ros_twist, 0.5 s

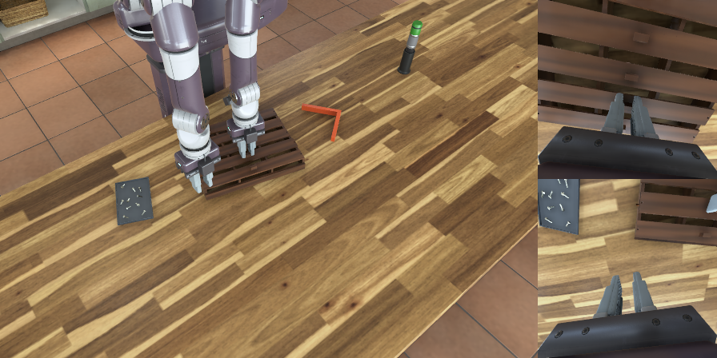R 370 -272 150, 0 0 -100, 0 100 0, 22. L 281 -72 61, -1 0 -100, 25 97 0, 17. Base. Camera 1016 -581 1022, -49 40 -77, 62 79 1

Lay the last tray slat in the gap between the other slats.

right_twist: {linear: {x: -0.001, y: 0.000, z: 0.000}, angular: {x: 0.00, y: 0.00, z: 0.00}}
right_gripper: {position: 0.022}
left_twist: {linear: {x: 0.000, y: -0.001, z: -0.006}, angular: {x: 0.00, y: 0.00, z: -0.01}}
left_gripper: {position: 0.000}
cmd_vel: {linear: {x: 0.000, y: 0.000}, angular: {z: 0.000}}
